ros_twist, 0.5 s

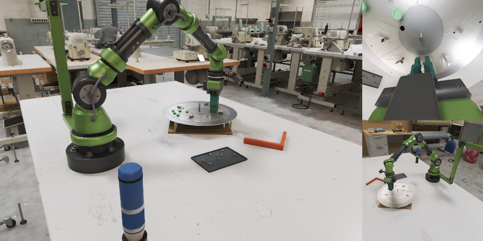R 488 38 70, 0 0 -100, 76 65 0, 13. Camera -172 -743 401, 51 79 -35, 84 -54 1

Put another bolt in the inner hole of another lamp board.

twist: {linear: {x: 0.008, y: -0.029, z: 0.039}, angular: {x: -0.23, y: -0.17, z: -0.12}}
gripper: {position: 0.013}
